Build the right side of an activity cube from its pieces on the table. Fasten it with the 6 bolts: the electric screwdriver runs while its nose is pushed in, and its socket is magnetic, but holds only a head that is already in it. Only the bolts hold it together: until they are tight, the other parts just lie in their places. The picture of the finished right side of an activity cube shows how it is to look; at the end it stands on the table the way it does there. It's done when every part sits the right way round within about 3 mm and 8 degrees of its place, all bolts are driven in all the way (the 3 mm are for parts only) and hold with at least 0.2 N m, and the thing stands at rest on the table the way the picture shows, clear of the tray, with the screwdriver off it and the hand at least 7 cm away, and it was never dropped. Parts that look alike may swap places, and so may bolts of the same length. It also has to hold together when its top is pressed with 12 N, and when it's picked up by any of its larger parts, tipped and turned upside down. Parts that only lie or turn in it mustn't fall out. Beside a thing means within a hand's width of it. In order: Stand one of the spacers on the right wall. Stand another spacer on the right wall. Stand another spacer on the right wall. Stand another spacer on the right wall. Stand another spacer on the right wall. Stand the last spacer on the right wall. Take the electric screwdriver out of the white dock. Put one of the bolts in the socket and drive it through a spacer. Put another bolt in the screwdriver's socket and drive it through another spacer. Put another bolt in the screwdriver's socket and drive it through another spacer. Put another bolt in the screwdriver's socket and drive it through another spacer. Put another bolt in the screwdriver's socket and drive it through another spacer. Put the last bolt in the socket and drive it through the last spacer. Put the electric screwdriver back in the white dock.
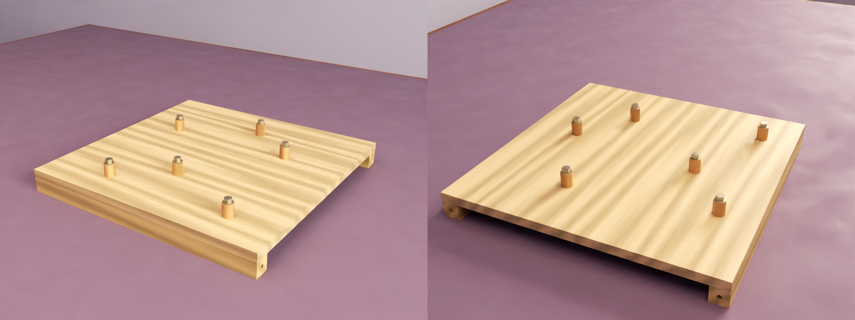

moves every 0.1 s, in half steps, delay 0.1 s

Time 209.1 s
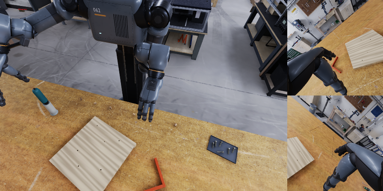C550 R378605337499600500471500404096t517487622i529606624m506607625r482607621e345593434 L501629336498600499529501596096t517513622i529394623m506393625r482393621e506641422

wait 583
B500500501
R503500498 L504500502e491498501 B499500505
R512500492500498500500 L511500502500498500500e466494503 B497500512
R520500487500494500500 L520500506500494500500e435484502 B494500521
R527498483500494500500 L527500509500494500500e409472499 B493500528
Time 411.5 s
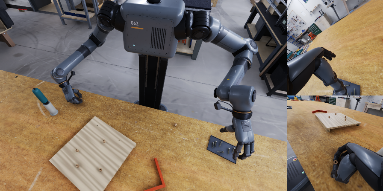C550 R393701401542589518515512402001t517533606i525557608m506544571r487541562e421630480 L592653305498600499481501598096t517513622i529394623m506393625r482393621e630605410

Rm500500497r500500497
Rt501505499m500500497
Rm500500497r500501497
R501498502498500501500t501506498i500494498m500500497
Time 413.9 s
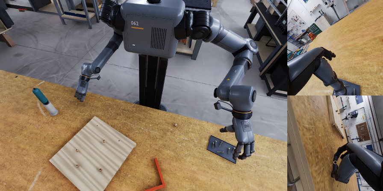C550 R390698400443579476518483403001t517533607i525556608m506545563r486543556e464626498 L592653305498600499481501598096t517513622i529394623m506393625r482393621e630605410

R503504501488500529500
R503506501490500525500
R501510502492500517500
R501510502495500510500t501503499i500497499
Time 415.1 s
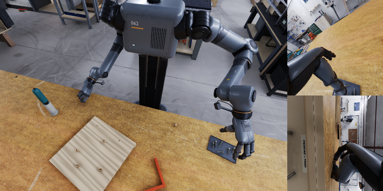C550 R390699401427560469522478405004t516531607i525559608m506545563r486543556e466626497 L592653305498600499481501598096t517513622i529394623m506393625r482393621e630605410

Rt501495501i501507501m500499508r500498507
Rt500496500m500500506r500499506
Rm500501504r500500504
Rt500499500
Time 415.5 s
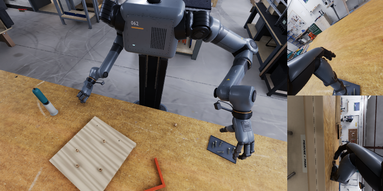C550 R390699401427560469522478405011t517527608i526566609m506543573r487540565e466626497 L592653305498600499481501598096t517513622i529394623m506393625r482393621e630605410

Rm500500501r500500501
Rm500500501r500500501
hold
hold
hold
hold
Rt500499500
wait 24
Rt501500501
hold
hold
hold
hold
hold
Rt500500499
hold
hold
hold
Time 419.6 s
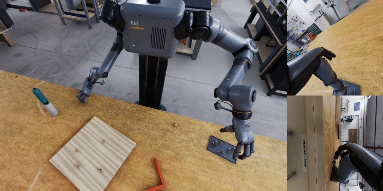C550 R390699401427560469522478405013t517526608i526567609m506544575r487540567e466626497 L592653305498600499481501598096t517513622i529394623m506393625r482393621e630605410

hold
hold
Rt500499501
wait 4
R498500501502500499500
R497498499503500493500
R497494499505500485500
R497492495509500477500
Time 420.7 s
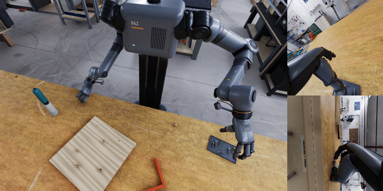C550 R390699401430565470521479405013t517526608i526567609m506544575r487540567e466626498 L592653305498600499481501598096t517513622i529394623m506393625r482393621e630605410

R498494494512502471500
R496494491513502468500
R495494489514500467500
R495494489514500467500
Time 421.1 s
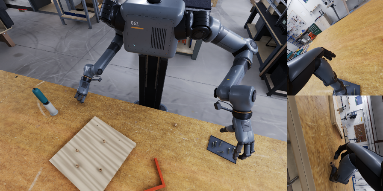C550 R390698399447582478516484403013t517525608i526567609m506544575r487540567e462628496 L592653305498600499481501598096t517513622i529394623m506393625r482393621e630605410

R493494485513502465500
R494496483513502465500
R491494479514502467500t500501500
R489492476514500467500
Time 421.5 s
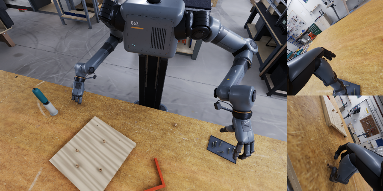C550 R390698396469594488512491401013t517526608i526567609m506544575r487540567e451631493 L592653305498600499481501598096t517513622i529394623m506393625r482393621e630605410

R488490474513500465500
R487490473513502465500
R489492472514502467500
R490490473513500468500
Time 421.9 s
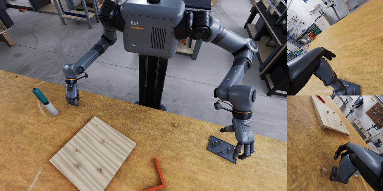C550 R389696390494600498510498400012t517526608i526567609m506544575r487540567e436633487 L592653305498600499481501598096t517513622i529394623m506393625r482393621e630605410

R492490477512500466500
R492492484513502465500
R494494494514502467500
R497494514513502468500
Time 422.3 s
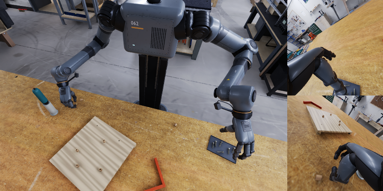C550 R388694387520598508510506401012t517526608i526567609m506544575r487540567e424633478 L592653305498600499481501598096t517513622i529394623m506393625r482393621e630605410

R501496535512500466500
R509504561510500472500
R515508574507502478500
R515508567505500485500
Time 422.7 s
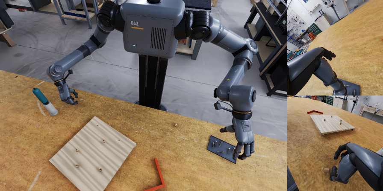C550 R391694399539591514511511401012t517526608i526567609m506544575r487540567e423631481 L592653304498600499481501598096t517513622i529394623m506393625r482393621e630605410

R509506547503500491500
R502502522
hold
hold
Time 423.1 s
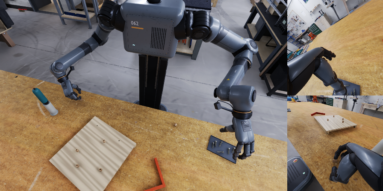C550 R392695405543589515511512401012t517526608i526567609m506544575r487540567e425630484 L592653305498600499481501598096t517513622i529394623m506393625r482393621e630605410

hold
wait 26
R502502499
R503504493
R505508485500498500500
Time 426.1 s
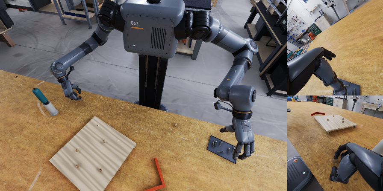C550 R392695405543589516511512401012t517526608i526567609m506544575r487540567e424630483 L592653305498600499481501598096t517513622i529394623m506393625r482393621e630605410

R504512481500496500500
R504514481
R504516488500498500500
R503514493
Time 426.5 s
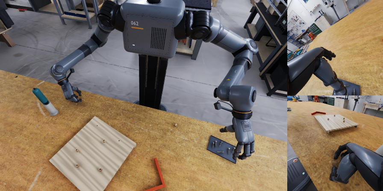C550 R393698401543589517513512402012t517526608i526567609m506544575r487540567e423631480 L592653304498600499481501598096t517513622i529394623m506393625r482393621e630605410

R502512499
R500510500
R500508500
R500506500
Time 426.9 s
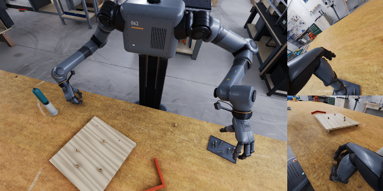C550 R393700401543589517513512402012t517526608i526567609m506544575r487540567e423632479 L592653305498600499481501598096t517513622i529394623m506393625r482393621e630605410

hold
hold
Rt500502500i500497500
Rt500504500i500495500
hold
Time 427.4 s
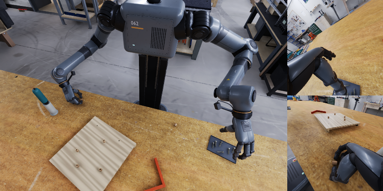C550 R393701401543589517513512402010t517527608i526565609m506544575r487540567e423632479 L592653305498600499481501598096t517513622i529394623m506393625r482393621e630605410

Rt500503500
Rt500499499i500498499
Rt500501498i499496498m500500498r500500498
Rt501504497i500494497m500500497r500500497
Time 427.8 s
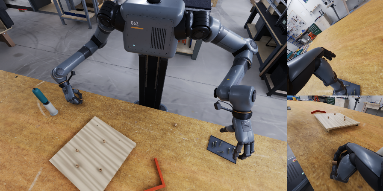C550 R393701401543589517513512402006t517530608i525561609m506544575r487540567e423632479 L592653305498600499481501598096t517513622i529394623m506393625r482393621e630605410

Rt501505498m500500497r500500497
Rt500503500i500498500m500500497r500500497
Rt500503500i500497500m500500497r500500497
Ri500497499m500500497r500500497
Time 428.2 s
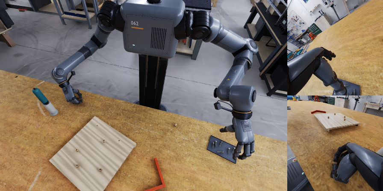C550 R393701401543589517513512402001t518533606i525557607m506544571r487540562e423632479 L592653305498600499481501598096t517513622i529394623m506393625r482393621e630605410

Rt500505498i499495498m500500497r500500497
Rm500500497
Rm500500497r500501497
Rm500500497
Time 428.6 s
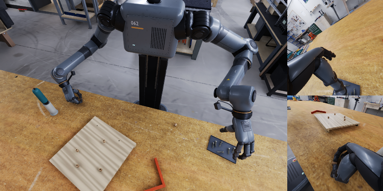C550 R393701401543589517513512402000t518533607i525557608m506544567r487540559e423632479 L592653305498600499481501598096t517513622i529394623m506393625r482393621e630605410

hold
R502494499m500501498r500501499
R502480496
R503470491498496504500t501505499i500494498r500502499
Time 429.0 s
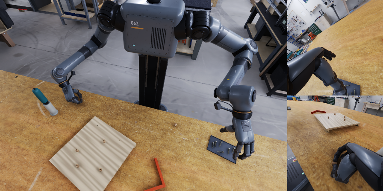C550 R394700401543589517513512402001t517533607i525557608m506545564r487542557e423632480 L592653305498600499481501598096t517513622i529394623m506393625r482393621e630605410

R505470485493488512500
R505474478491482520500t501506498
R507480470489478524500t501507498i500494497
R509482463486478523500
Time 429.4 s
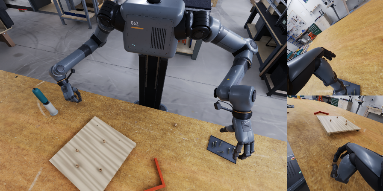C550 R394694397531594516522509403001t518533607i525556609m506545563r486543556e423630481 L592653305498600499481501598096t517513622i529394623m506393625r482393621e630605410

R511482457485478524500
R513482454484476523500i500493496e501508490
R514482452482476524500
R516484451481476522500
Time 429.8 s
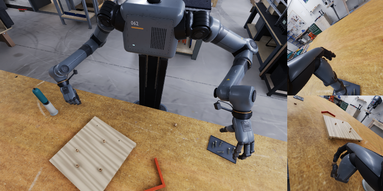C550 R396690387512599508538503407000t518534608i525556609m506545563r486543556e422632479 L592653305498600499481501598096t517513622i529394623m506393625r482393621e630605410

R518484450481476522500
R520486449480478520500
R518484450479478519500
R518484450479476519500
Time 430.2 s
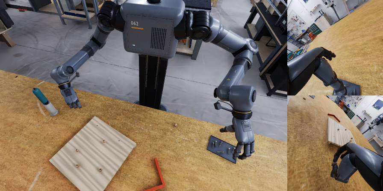C550 R399687376495600494553498415000t518534608i525556609m506545563r486543556e422633476 L592653305498600499481501598096t517513622i529394623m506393625r482393621e630605410

R520482449476476518500
R522484453475476516500
R527488454477476515500
R530490454475478514500
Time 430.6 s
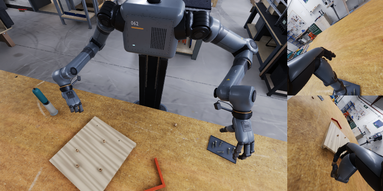C550 R403684364485596475568492428000t518534608i525556609m506545563r486543556e421634473 L592653305498600499481501598096t517513622i529394623m506393625r482393621e630605410

R534490457474478512500
R537490462473476513500
R539492468472476511500
R541494471472476509500e512508497
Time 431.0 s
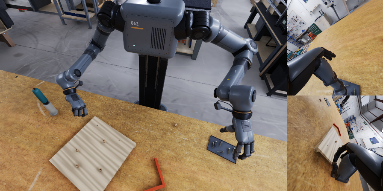C550 R410681354482587454581487443000t518534608i525556609m506545563r486543556e422636472 L592653305498600499481501598096t517513622i529394623m506393625r482393621e630605410

R543494474472476509500
R547494477471478507500
R553500482473476506500
R552504485474476505500
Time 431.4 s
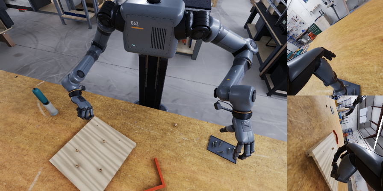C550 R420679347487574434590482461000t518534608i525556609m506545563r486543556e425637472 L592653305498600499481501598096t517513622i529394623m506393625r482393621e630605410

R550510489473478503500
R542516494478482502500
R531522499487490501500
R520520501494496499500
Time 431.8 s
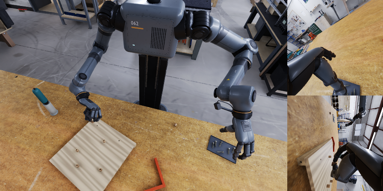C550 R431681345496561421595479478000t518534608i525556609m506545563r486543556e427639471 L592653305498600499481501598096t517513622i529394623m506393625r482393621e630605410

R510512501499498498500
hold
hold
hold
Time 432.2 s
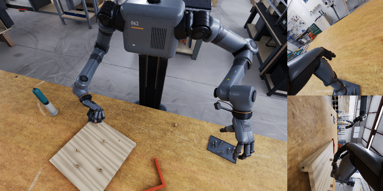C550 R433684345497560420595478480000t518534608i525556609m506545563r486543556e428639471 L592653305498600499481501598096t517513622i529394623m506393625r482393621e630605410

hold
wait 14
R498504501
R499510503
R499516503
